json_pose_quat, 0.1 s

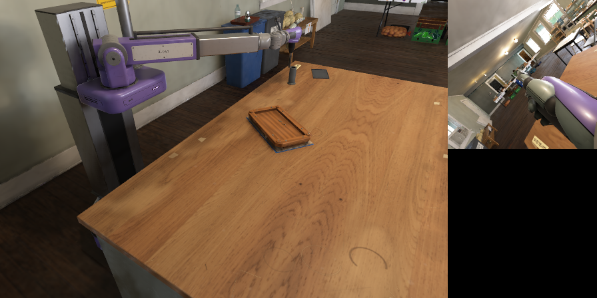R 487 836 310, -50 87 -4, 86 50 5, 0, tips 66 95 79, 22 32 66, 5 32 71, -11 30 72, -28 42 76. Base. Camera 1121 -748 698, -47 67 -58, 83 56 -2
{"arm": {"position": [0.487, 0.836, 0.310], "rotation": [0.590, -0.346, -0.634, -0.362], "gripper": 0.000, "thumb": [0.066, 0.095, 0.079], "index": [0.022, 0.032, 0.066], "middle": [0.005, 0.032, 0.071], "ring": [-0.011, 0.030, 0.072], "little": [-0.028, 0.042, 0.076]}, "base": [0.000, 0.000, 0.000]}

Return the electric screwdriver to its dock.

{"arm": {"position": [0.487, 0.835, 0.311], "rotation": [0.588, -0.346, -0.636, -0.361], "thumb": [0.065, 0.095, 0.079], "index": [0.022, 0.032, 0.062], "middle": [0.005, 0.033, 0.066], "ring": [-0.011, 0.030, 0.067], "little": [-0.028, 0.042, 0.074]}, "base": [0.000, 0.040, 0.000]}
